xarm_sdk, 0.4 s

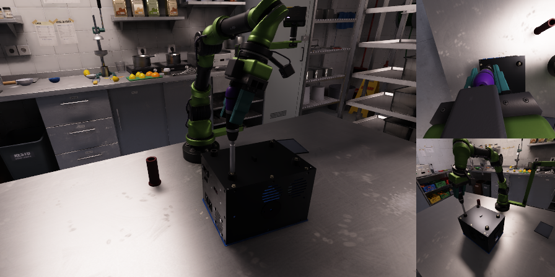R 455 -111 347, 0 -39 -92, -100 4 -2, 34. Camera 886 -369 524, -83 38 -42, 43 90 -3
arm.set_servo_cartesian([454.8, -110.5, 347.4, -178.9, -22.9, -92.6])
arm.set_gripper_position(311)

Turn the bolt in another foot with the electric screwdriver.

arm.set_servo_cartesian([454.8, -110.5, 350.8, -178.8, -23.0, -92.7])
arm.set_gripper_position(1)
